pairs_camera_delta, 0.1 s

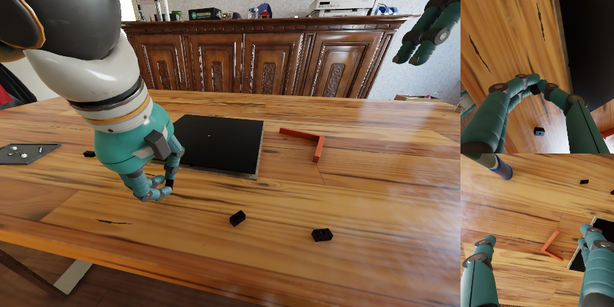R 305 -132 210, 0 84 54, -100 4 -5, 126, tips 0 -75 146, 12 74 147, -12 74 147. L -111 44 283, -3 58 82, 51 -69 51, 0, tips 0 8 146, 12 -4 145, -12 -13 148. Base. Camera 1001, 0 -84 -54

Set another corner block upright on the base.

R: position x=+0 y=+0 z=+0 rotation rx=+0.1 ry=+0.0 rz=+0.1 index index_x=+0 index_y=+0 index_z=+0 middle middle_x=+0 middle_y=+0 middle_z=+0 | L: position x=-4 y=-5 z=+7 rotation rx=+5.0 ry=+4.0 rz=+18.7 thumb thumb_x=+0 thumb_y=-7 thumb_z=-3 index index_x=+0 index_y=+1 index_z=+0 middle middle_x=+0 middle_y=+10 middle_z=-3 | base forward=+0 left=+0 turn_left=+0.0
